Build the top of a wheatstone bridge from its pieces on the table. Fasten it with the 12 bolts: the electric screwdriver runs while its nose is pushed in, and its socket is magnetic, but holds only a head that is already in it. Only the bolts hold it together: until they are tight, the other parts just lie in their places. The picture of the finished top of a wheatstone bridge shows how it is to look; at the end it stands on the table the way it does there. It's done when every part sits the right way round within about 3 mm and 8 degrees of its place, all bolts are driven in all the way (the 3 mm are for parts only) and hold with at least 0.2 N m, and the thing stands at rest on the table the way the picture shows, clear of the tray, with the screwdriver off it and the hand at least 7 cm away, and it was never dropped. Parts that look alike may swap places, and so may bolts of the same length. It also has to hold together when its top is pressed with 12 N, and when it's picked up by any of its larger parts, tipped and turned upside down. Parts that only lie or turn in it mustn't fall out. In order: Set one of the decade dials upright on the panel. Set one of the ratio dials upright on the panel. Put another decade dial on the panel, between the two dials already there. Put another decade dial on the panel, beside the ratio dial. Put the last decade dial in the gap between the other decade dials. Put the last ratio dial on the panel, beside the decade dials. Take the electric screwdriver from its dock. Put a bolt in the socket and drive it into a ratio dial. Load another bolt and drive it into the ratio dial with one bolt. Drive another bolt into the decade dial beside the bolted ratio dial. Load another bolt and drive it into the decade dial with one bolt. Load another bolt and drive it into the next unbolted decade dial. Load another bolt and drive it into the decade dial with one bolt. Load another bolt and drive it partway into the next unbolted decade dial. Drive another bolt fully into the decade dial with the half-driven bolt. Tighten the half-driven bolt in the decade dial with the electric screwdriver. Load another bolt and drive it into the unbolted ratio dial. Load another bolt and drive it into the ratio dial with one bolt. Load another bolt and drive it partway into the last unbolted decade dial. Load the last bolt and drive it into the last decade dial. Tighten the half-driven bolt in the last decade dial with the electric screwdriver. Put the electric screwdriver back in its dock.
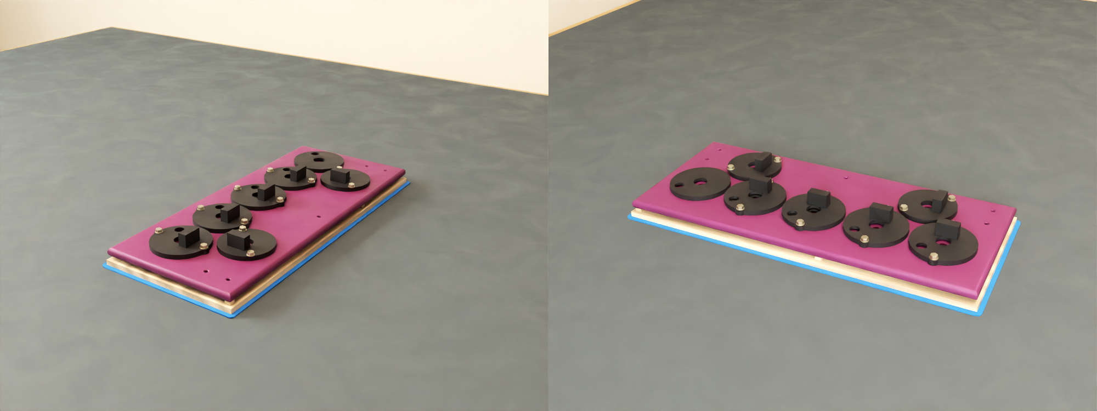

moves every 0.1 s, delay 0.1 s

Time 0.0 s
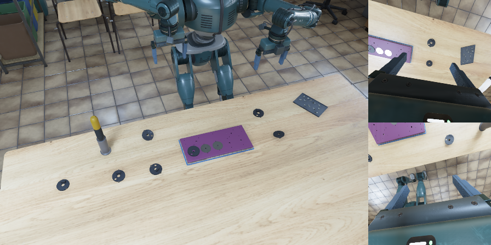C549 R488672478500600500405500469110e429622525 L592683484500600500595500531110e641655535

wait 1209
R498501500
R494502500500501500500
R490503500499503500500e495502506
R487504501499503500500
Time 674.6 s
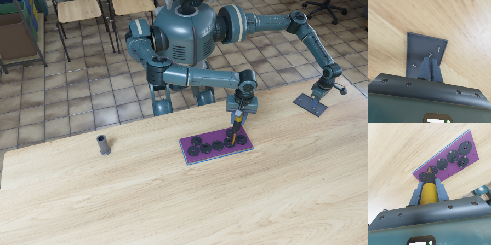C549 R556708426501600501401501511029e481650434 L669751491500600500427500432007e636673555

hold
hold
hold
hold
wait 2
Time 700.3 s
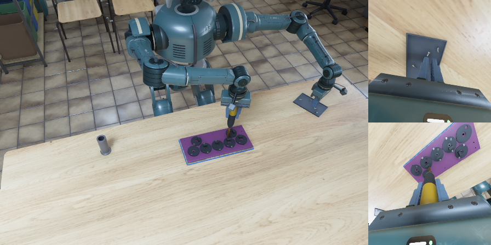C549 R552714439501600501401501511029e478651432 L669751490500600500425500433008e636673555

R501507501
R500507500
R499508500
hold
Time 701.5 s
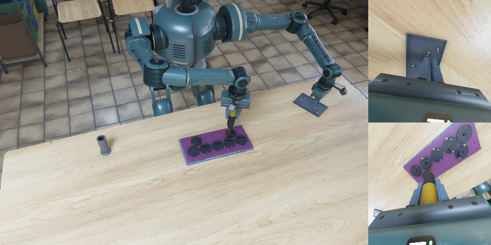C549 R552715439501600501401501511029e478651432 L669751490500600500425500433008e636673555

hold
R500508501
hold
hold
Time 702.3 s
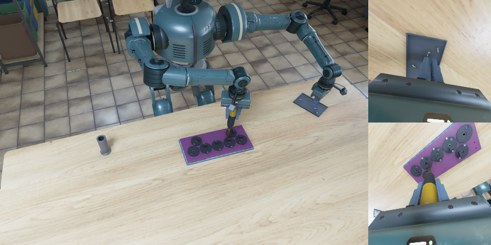C549 R552716439501600500401501511029e478651432 L669751490500600500425500433008e636673555

hold
R500507500
hold
hold
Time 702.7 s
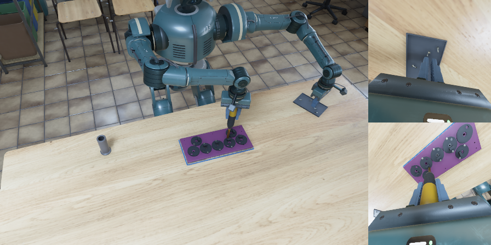C549 R552716439501600501401501511029e478651432 L669751490500600500425500433008e636673555

hold
hold
hold
hold
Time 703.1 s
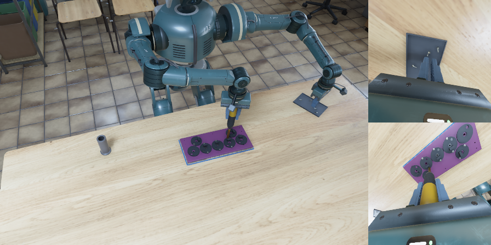C549 R552716439501600500401501511029e478652432 L669751490500600500425500433008e636673555

hold
hold
hold
hold
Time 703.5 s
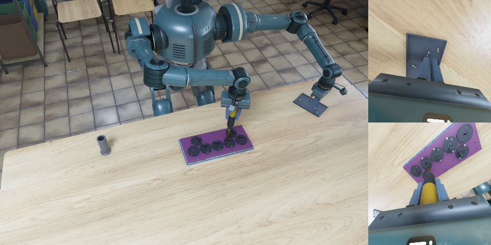C549 R552716439501600501401501511029e478652432 L669751490500600500425500433008e637673555

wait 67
L501501500
R500503501 L502503500500499500500
R500501501 L504506500500497500500
R500496501 L504508500501496500500
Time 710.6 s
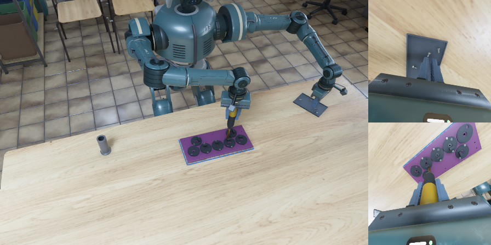C549 R552716439501600500401501511029e478652432 L669752490500600500426500432008e637673554

R501489501 L503509500501496500500
R503482501502500499500 L502508500
R507475501503500496500 L501506501
R515476502505500493500 L500504501
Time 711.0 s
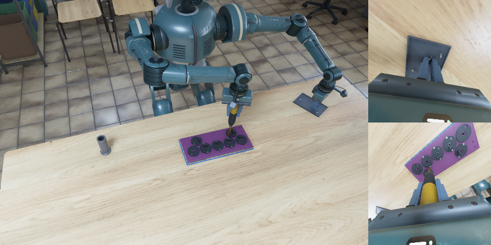C549 R553710439502600503401502511029e478650433 L671755491500600500429500429008e637676553

R523479502507500491500 L499503500
R528483504509500489500
R531486506510501487500e506506501 L500502500500500500492
R532489506510500487500
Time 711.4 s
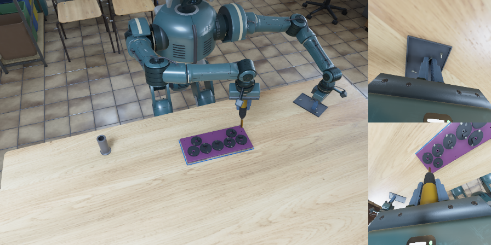C549 R564702440517598514402515513029e480650433 L671756491500600500429500429008e637676553

R531493506509500487500
R526501505509500488500
R520506505508500489500
R512508503506500492500
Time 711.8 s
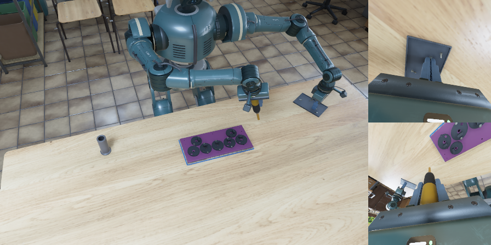C549 R576701443535590527406531516029e483656433 L670756490500600500429500429002e637676553

R505507501503500496500
R501504500501500498500
hold
R500499500
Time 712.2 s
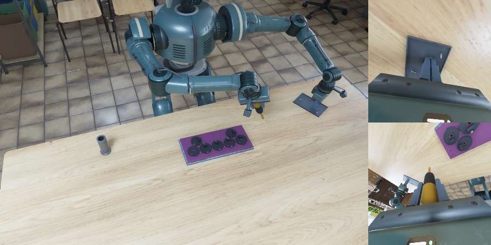C549 R578703443540586531409537517029e482661433 L670756491500600500429500429002e637676553

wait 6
L500501500
L500498500500499500500
L499494499500497500500
L496489497499493501500
L493488496499488502500
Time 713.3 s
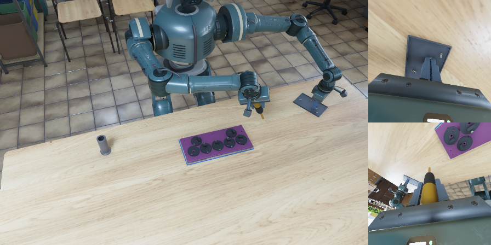C549 R578703443540586531408536517029e482661432 L670755490500600500431500428002e637675553

L489491495498480504500
L485494494498474505500
L482497493498470506500
L482498492498468506500
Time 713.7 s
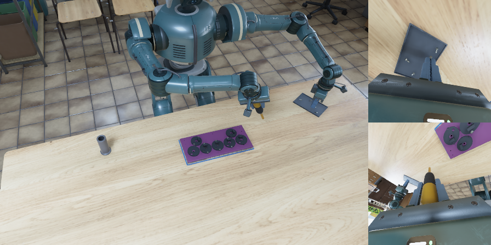C549 R578703443540586531408536517029e482661433 L666751488495600497454495411002e637673554

L482498491499467507500
L482499491500467508500
L482500491500468508500
L482499492501468508500
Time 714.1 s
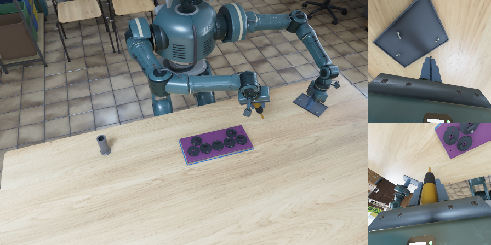C549 R578703443540586531408536517029e482661433 L657750485488599492503492400002e636672555

L482498492501468509500
L482499492502468509500
L481499491503469510500
L481498491503469510500
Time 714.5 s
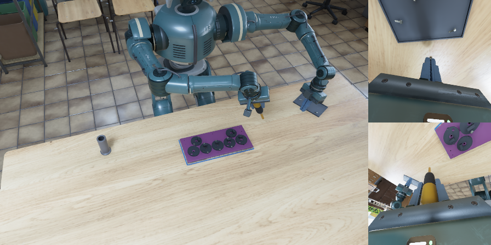C549 R578703443540586531408536517029e482661433 L649749481481597486550498413002e636672556

L482498492504469510500
L482498493504469511500
L482497492504469512500
L482498492505469512500
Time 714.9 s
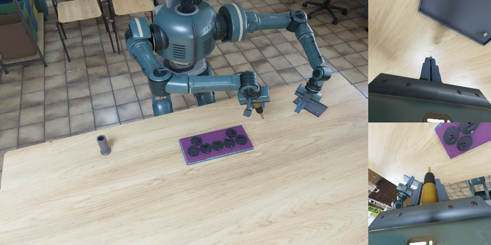C549 R578703443540586531408536517029e482661432 L641749477474594481583512446002e636672556

L482499492506470512500
L483499492507470513500
L482499492507470514500
L481499492507471514500
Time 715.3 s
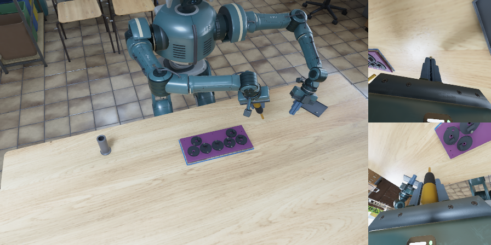C549 R578703443540586531408536517029e482661432 L633748474467591475594532491002e636672556

L482499493508471514500
L482498493509472514500
L482498493509472515500
L481498493510472515500
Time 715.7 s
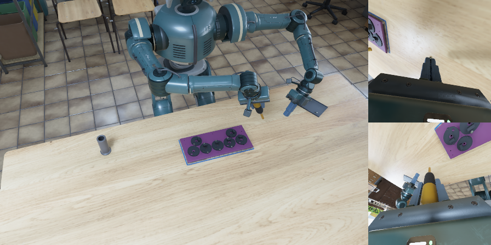C549 R578703443540586531408536517029e482661432 L625747470460587470580549535002e636672556

L482498492510473515500
L482498491510473516500
L483499492511473517500
L483498492512474517500
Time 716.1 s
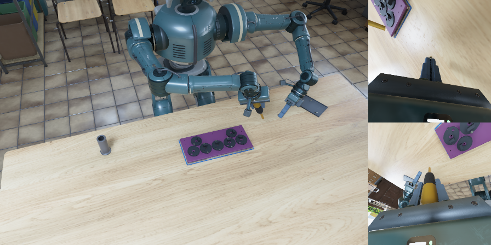C549 R578703443540586531408536517029e482661432 L617746466454582465544555570002e636674555

L483498491512474517500
L483498491512475517500
L483498492513475518500
L483498492514476518500
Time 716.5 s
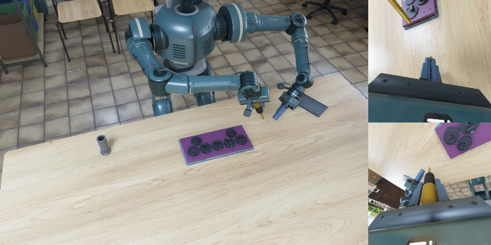C549 R578703443540586531408536517029e482661432 L610746462448576460499546589002e636676554

L482498492514476519500
L482497493513477518500
L484498494513480517500
L487498495511484514500e501501496
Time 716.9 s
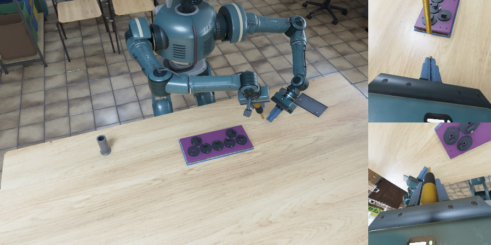C549 R578703443540586531408536517029e482661432 L602745459443569456456520588002e636678553

L491499495507488510500
L495499497504493506500
L497500500
L499500500501499500500
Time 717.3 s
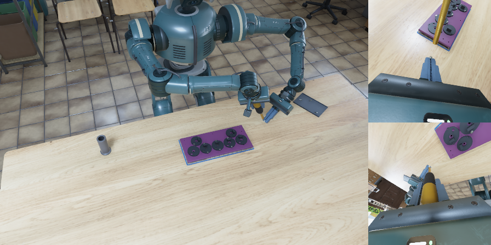C549 R578703443540586531409536517029e482661433 L598744457441566453439501579002e636679552

hold
L500500500500500500500
hold
hold
hold
